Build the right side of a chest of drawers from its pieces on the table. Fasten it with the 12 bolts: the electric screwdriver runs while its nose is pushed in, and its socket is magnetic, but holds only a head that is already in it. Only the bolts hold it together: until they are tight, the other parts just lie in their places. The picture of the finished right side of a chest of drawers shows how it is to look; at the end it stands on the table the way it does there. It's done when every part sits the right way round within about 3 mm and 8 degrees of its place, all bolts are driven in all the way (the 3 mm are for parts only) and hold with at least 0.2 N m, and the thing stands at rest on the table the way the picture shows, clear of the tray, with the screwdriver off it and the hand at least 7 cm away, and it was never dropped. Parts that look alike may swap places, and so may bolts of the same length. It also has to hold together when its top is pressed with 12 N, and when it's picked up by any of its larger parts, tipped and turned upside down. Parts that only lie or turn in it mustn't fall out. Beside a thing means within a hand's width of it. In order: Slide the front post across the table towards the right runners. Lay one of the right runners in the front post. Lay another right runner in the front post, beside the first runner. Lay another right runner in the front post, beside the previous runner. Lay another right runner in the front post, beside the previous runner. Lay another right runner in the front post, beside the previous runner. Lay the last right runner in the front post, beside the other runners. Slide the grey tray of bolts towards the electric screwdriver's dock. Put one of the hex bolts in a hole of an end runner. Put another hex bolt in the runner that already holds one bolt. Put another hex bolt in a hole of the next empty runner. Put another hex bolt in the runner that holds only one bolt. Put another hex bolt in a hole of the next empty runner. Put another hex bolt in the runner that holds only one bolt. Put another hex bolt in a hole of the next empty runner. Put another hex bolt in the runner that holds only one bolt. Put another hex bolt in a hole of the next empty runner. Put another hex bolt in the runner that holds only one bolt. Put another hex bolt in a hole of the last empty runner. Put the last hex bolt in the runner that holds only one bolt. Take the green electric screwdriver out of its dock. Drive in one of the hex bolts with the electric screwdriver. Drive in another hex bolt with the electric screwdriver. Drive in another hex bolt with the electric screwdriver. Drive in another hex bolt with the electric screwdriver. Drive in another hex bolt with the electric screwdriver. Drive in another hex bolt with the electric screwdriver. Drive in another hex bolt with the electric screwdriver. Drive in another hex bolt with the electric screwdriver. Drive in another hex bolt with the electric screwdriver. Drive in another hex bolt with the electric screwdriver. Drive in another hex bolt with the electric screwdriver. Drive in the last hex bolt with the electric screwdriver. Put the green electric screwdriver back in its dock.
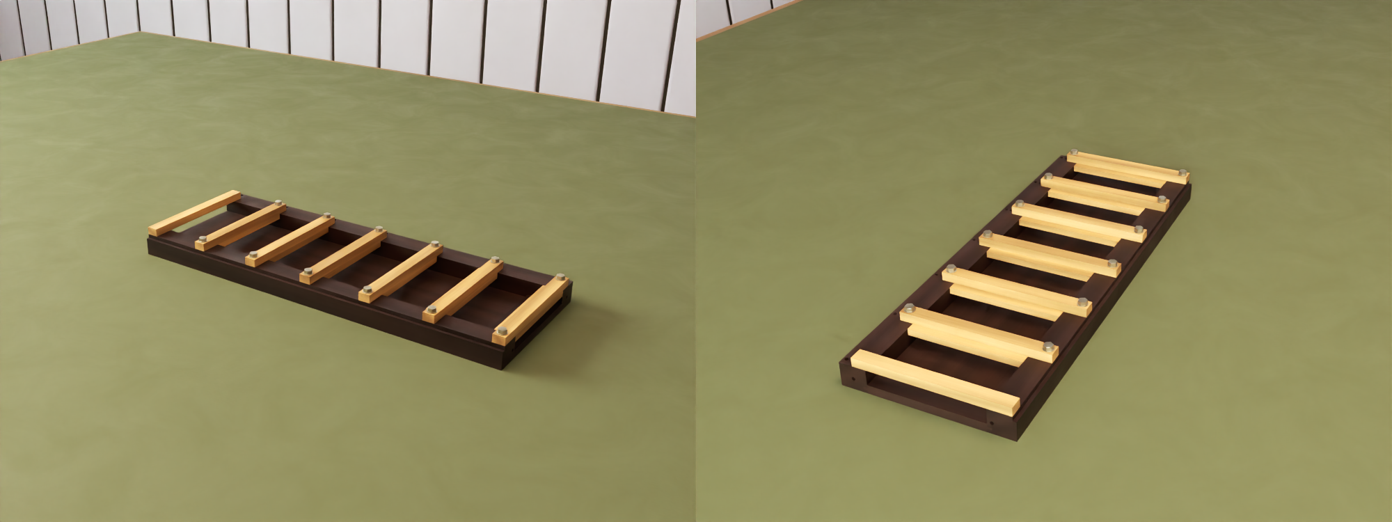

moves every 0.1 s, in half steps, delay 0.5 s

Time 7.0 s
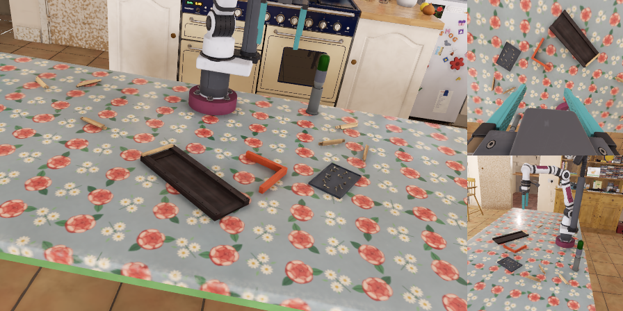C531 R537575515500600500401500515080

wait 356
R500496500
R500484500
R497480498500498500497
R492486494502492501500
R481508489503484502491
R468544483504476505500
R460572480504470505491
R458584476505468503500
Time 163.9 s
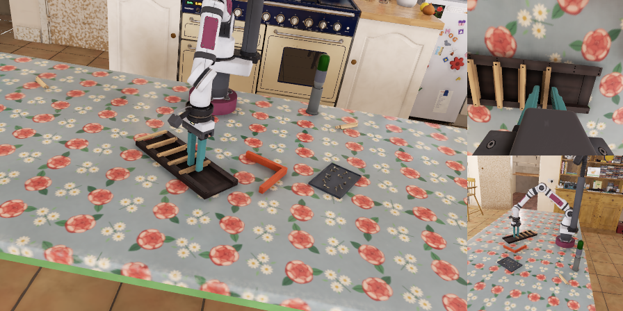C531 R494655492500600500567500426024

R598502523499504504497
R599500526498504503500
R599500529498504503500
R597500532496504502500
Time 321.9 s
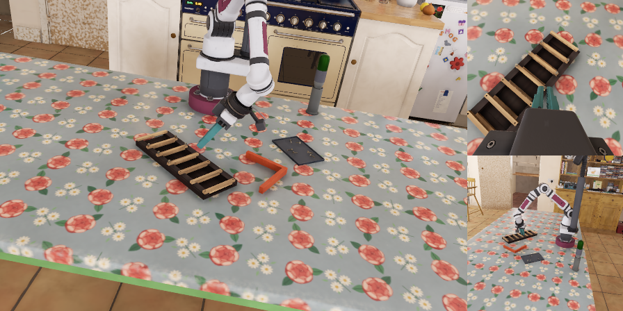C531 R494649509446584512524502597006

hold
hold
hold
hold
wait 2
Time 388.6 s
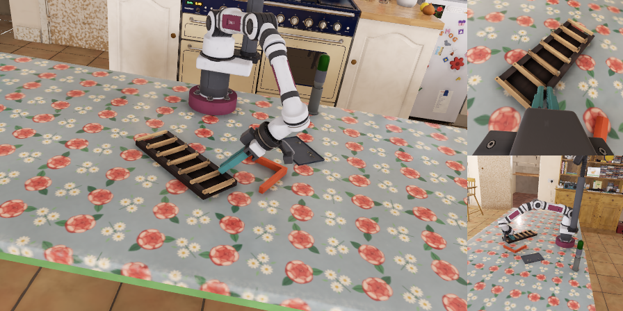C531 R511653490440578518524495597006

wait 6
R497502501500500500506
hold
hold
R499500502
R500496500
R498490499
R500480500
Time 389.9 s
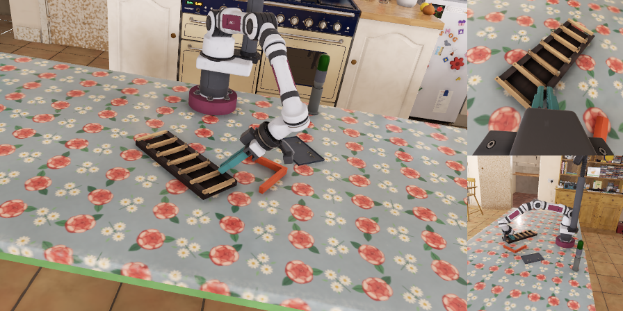C531 R510654490440578519524495597012

R503468499
R517466507499500497500
R535472519497498493500
R555486530495496489503
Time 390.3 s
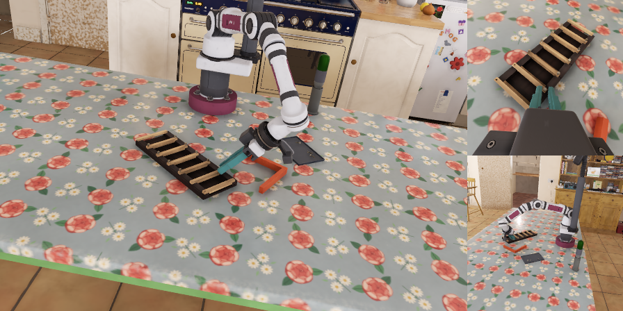C531 R510653490440578518524495597012

R575500539494498484500
R587510542492500480500
R592512543491502477495
R593512544491504474500
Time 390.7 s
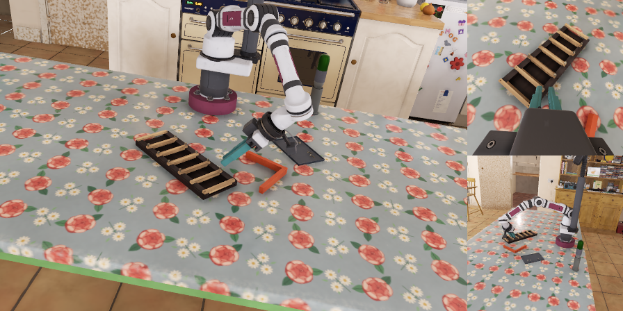C531 R514646492441579517523496597012

R591512545491506474500
R589510546491508474500
R589508546491512474500
R589508546492514473500
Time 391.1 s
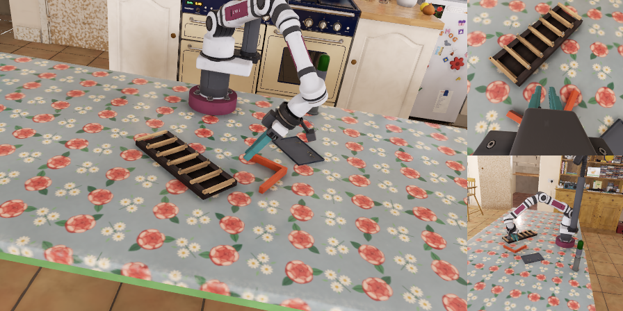C531 R532647501453587511521499598015

R590512549491514470500
R591512547493516471500
R592512546494518474500
R583514542495518475500
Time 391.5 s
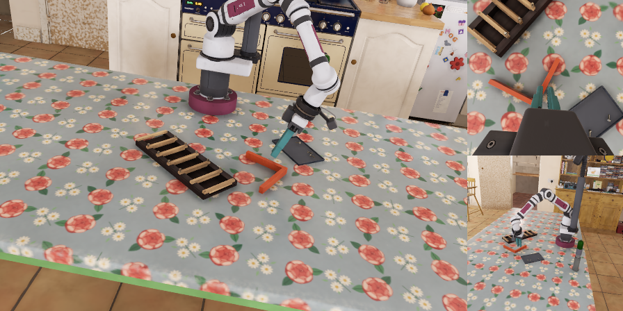C531 R552650511470595506527503596009

R567518533496514478500
R543518522497510486500
R519518511500504493500
R506514502501502496500
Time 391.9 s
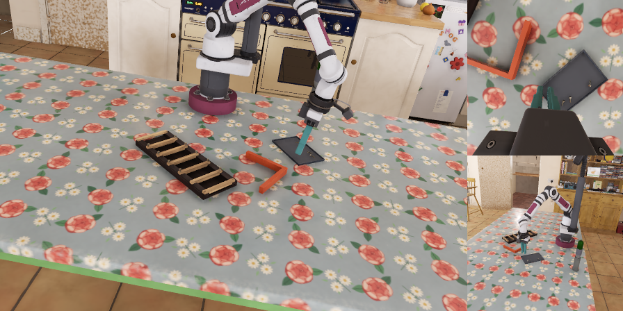C531 R572652521489599502538503592009

hold
hold
hold
hold
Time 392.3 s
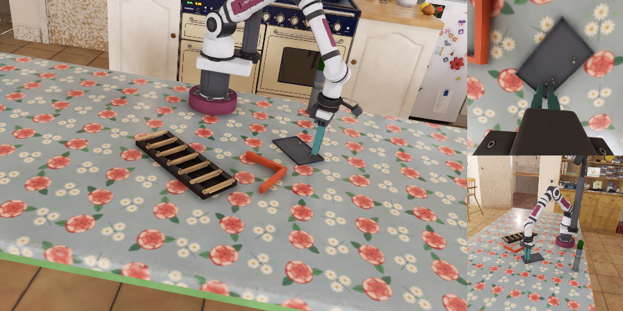C531 R582656527499600500545500589009

hold
hold
hold
hold
hold
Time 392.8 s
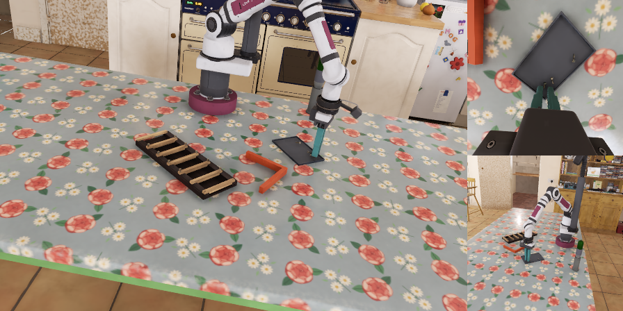C531 R582657527501600500546500589009

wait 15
R500502500500502500500
R497506498500508500500
R497510498500510500500
R497512501500506500500
R499510502
hold
R500502500500500500497
hold
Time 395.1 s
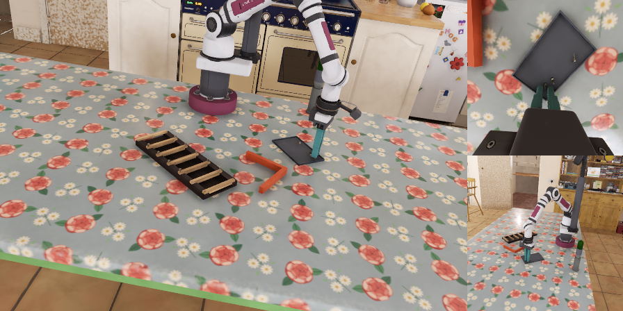C531 R582658526501600500550500587009

hold
R500502500500500500497
hold
hold
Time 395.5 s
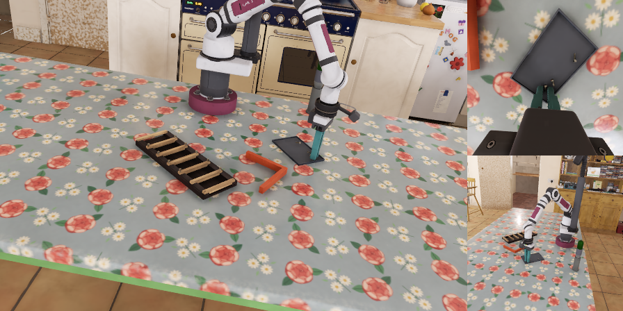C531 R582659526501600500550500586009

R500502500500500500507
hold
hold
hold
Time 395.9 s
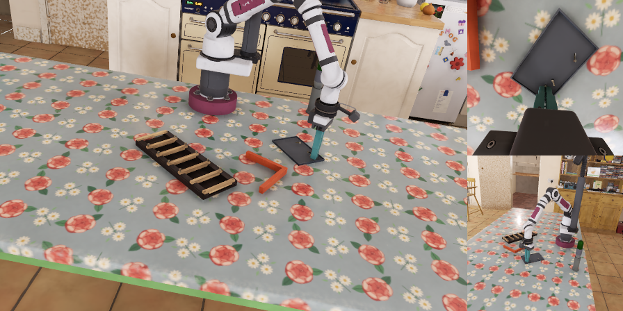C531 R582659526501600500550500586002

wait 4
R500500500
R500496500
R497490501
R491488499500498500500
R485488494500494500500
R478494493502492501500
R477502491502492501500
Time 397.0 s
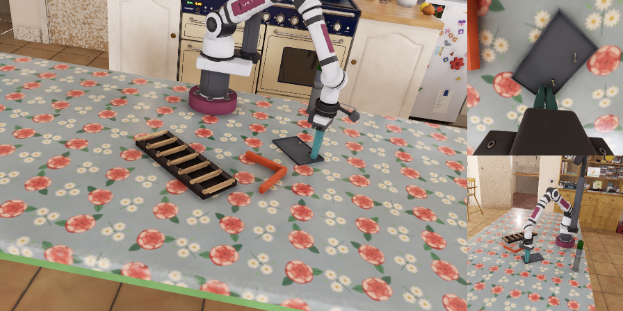C531 R582659526501600500550500586002

R485508494
R494510498
R497510501
R499508502
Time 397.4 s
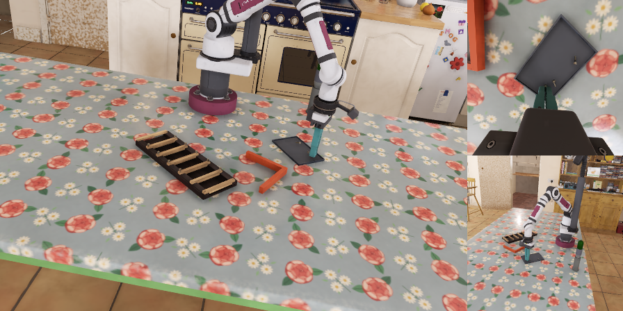C531 R579657526501600500548500588002

hold
hold
hold
hold
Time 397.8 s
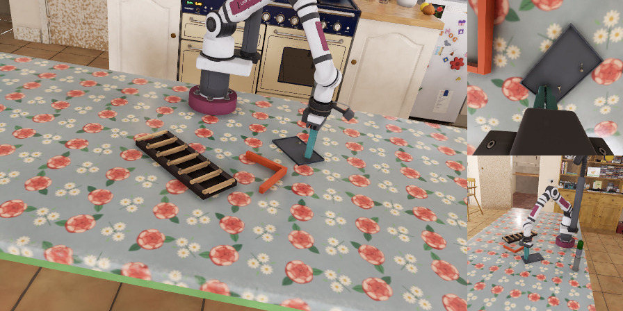C531 R576658525500600500545499589002

hold
R501500498500500500515
R500500500500500500507
hold
R500500500
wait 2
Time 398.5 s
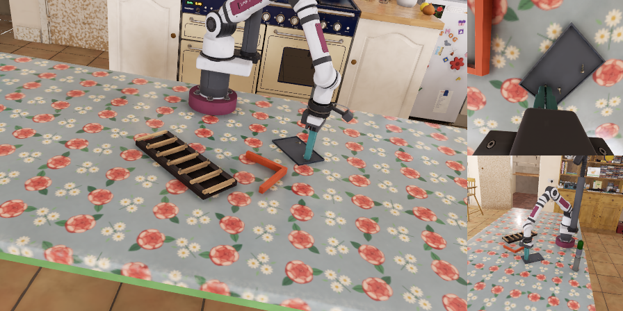C531 R576659525500600500545499589002

hold
R500496500
R500492500
R502484501501498498500
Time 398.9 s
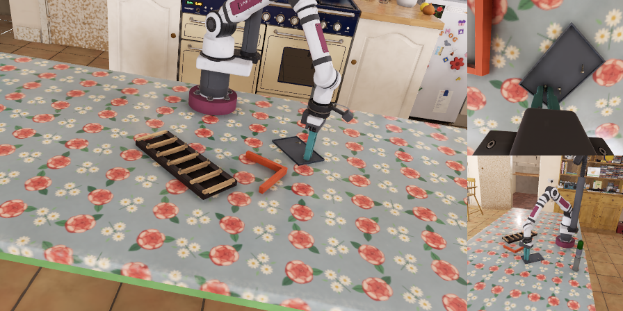C531 R576659525500600500545499589008

R503476502503496495500
R502478504509494487500
R502486504516492477505
R503494507517488471500
R504498508518486466500
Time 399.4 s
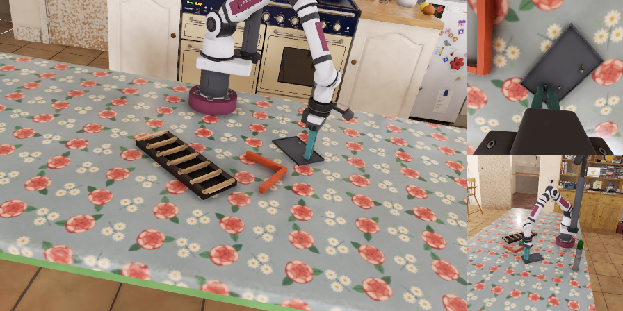C531 R576657525501600501545499589008

R504498508515488464500
R503498509510490461500
R503500509504492462500
R503500507499494463500
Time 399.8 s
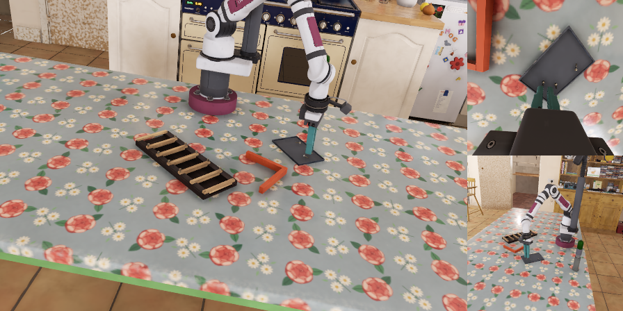C531 R577654526516598511538484591013

R503500507495496465503
R504500508489496466500
R504500508484496470500
R504500508480498472496
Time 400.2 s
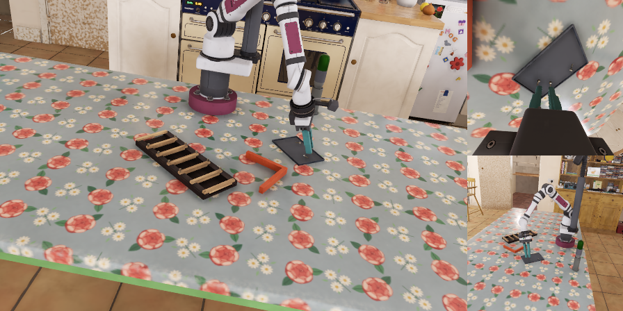C531 R578654528541589520523468592013

R504500508476498479500
R504498508472498484500
R504500508471496490500
R503504507470496494500
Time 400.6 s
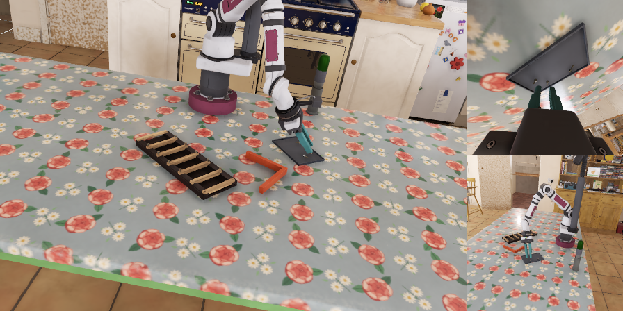C531 R578654530562577516513470595016

R502506504479496495500
R502508501488498499500
hold
R500502500
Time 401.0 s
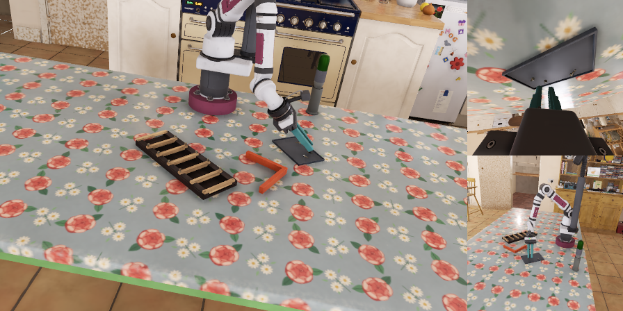C531 R579654532571570502508488599012

hold
hold
hold
hold
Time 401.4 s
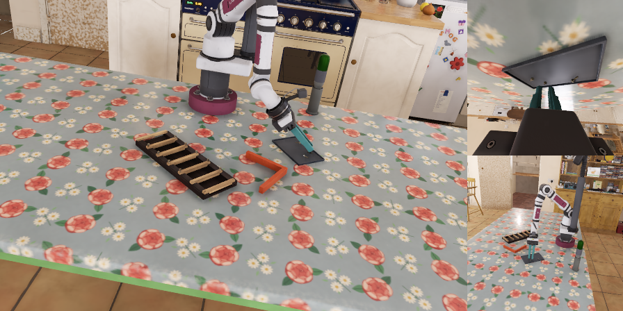C531 R580655532572569496506499600012

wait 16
R500502500
R498506499498506499500
R496510499498512499500
R497512501500508500500
R498510499500504500500
R499506497
R500504500500500500497
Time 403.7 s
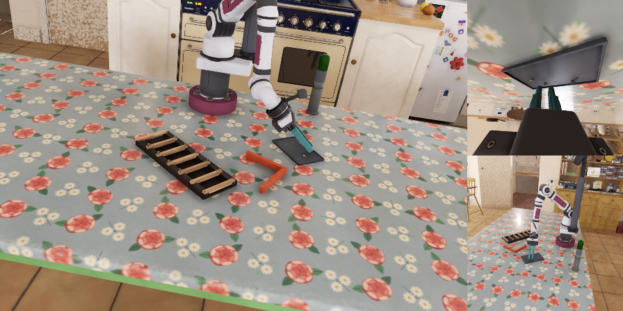C531 R580656532572569495508499600012

R499504502502500501497
hold
R502504501502500501497
hold
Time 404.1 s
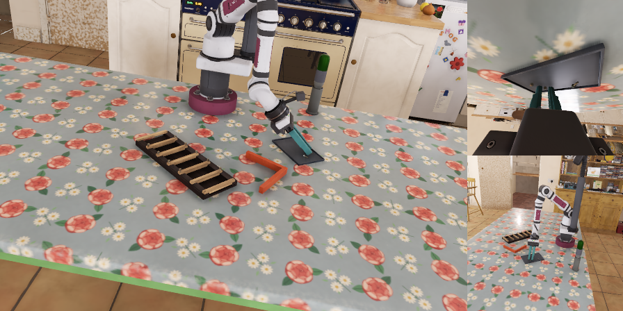C531 R579658532572569491513500599012

hold
R500504500499500502500
hold
hold
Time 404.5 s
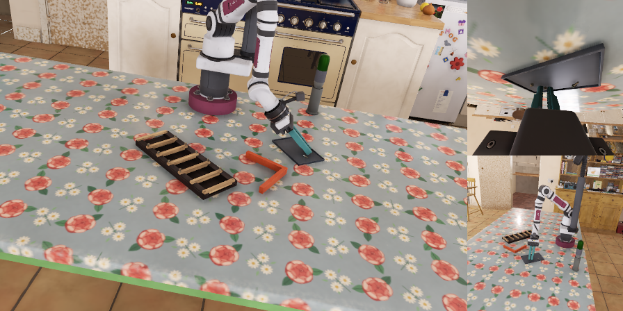C531 R579658532572569491513499599006

hold
hold
hold
hold
hold
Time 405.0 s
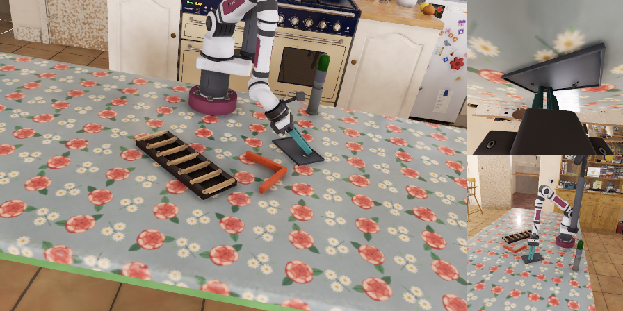C531 R579658532572569491513499599006

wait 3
R499498502
R500488500
R492478494494496501500
R472474484485488504500
R453476470474480506500
R433484457463472509500
R421492449455466513500
R418496447451462515500
R416496445450460517500
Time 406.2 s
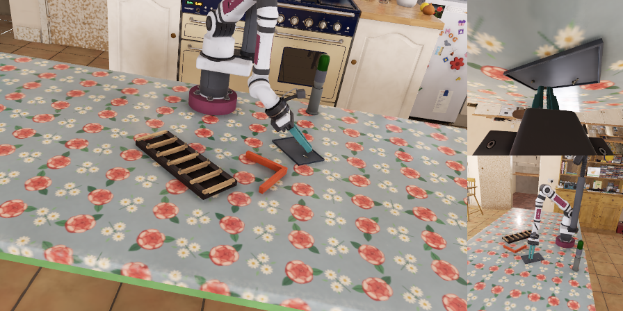C531 R577655531572569491510503599006

R417496444450460520500
R417496444448460523500
R417494444447458525500
R416494445449456526500
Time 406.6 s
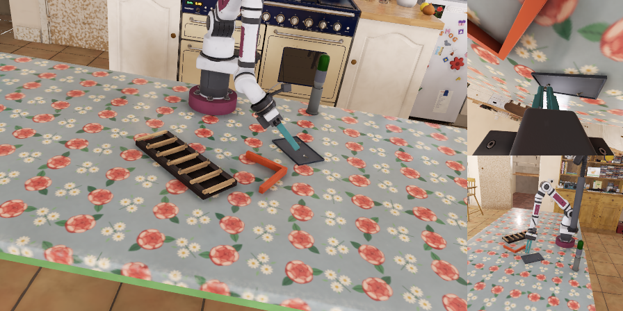C531 R562651521569571486487532594006

R418496447449454528500
R418498447450452531500
R416498445453452533500
R416498445455452535500
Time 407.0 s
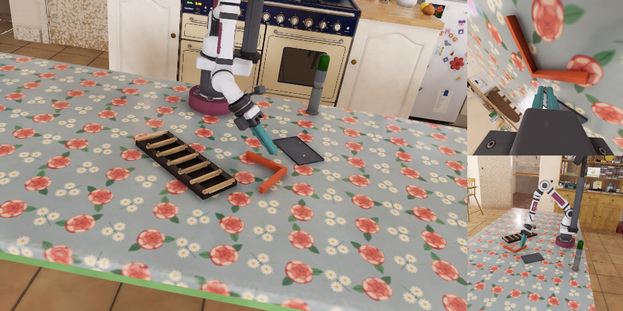C531 R544650509565573479455559567006

R421496449454452536500
R423496453456452536500
R424494451460452538500
R427494451460452541500
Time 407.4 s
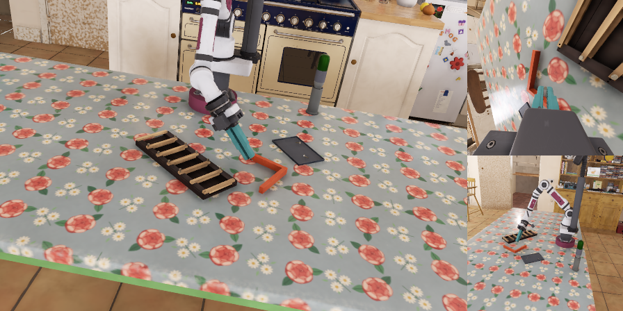C531 R526649497558577473426564521006

R429496452463452540500
R440502460470460533500
R459510472479472524500
R478514483487484515500
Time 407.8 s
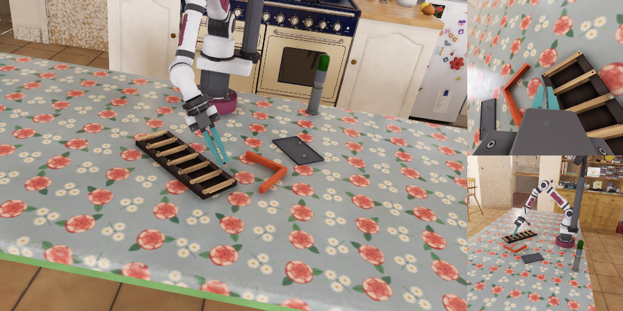C531 R509648486549580467413541472006

R490514490
R496510495
hold
hold
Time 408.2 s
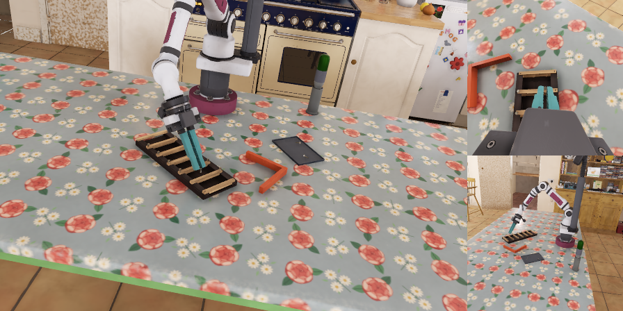C531 R495648476540583461422509438006

hold
hold
hold
hold
